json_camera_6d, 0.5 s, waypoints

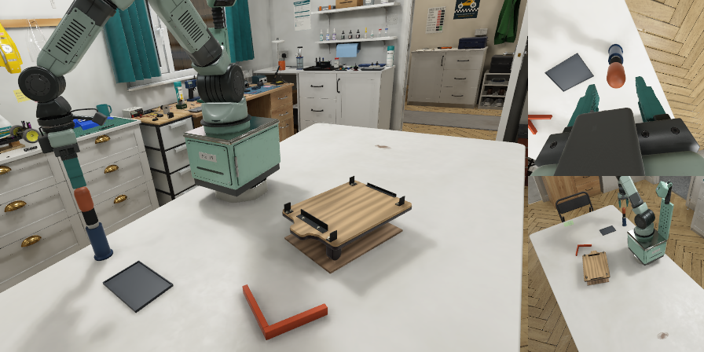R -452 5 773, 8 91 41, -55 -30 78, 58. Camera 517, -8 -91 -41
{"arm": {"position": [-0.452, 0.005, 0.773], "rotation": [-0.832, 0.288, -0.474, -0.548, -0.304, 0.779], "gripper": 0.058}}

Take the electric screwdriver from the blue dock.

{"arm": {"position": [-0.446, 0.074, 0.804], "rotation": [-0.832, 0.287, -0.474, -0.548, -0.303, 0.779], "gripper": 0.058}}
